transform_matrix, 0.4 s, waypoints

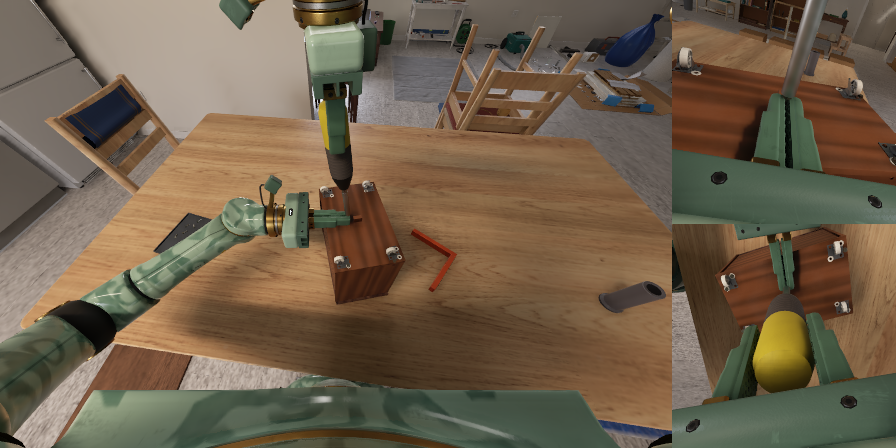R 436 2 387, 0 -4 -100, 99 14 0, 37. L 439 -16 194, 5 -100 -3, -100 -5 0, 2. Base. Head 0 54. Camera 155 0 563, 59 0 -81, 0 -100 0
right matrix: -0.135 0.991 0.002 0.436 0.990 0.135 -0.044 0.002 -0.043 -0.004 -0.999 0.387; gripper: 0.037
left matrix: 0.004 -0.999 0.051 0.439 -0.029 -0.052 -0.998 -0.016 1.000 0.002 -0.029 0.194; gripper: 0.002
base: 0.000 0.000 0.000
head: 0.000 0.941

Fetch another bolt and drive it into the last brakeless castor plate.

right matrix: -0.135 0.991 -0.009 0.437 0.990 0.134 -0.052 0.000 -0.050 -0.016 -0.999 0.381; gripper: 0.000
left matrix: 0.006 -0.999 0.052 0.439 -0.026 -0.052 -0.998 -0.016 1.000 0.005 -0.027 0.193; gripper: 0.004
head: 0.000 0.939
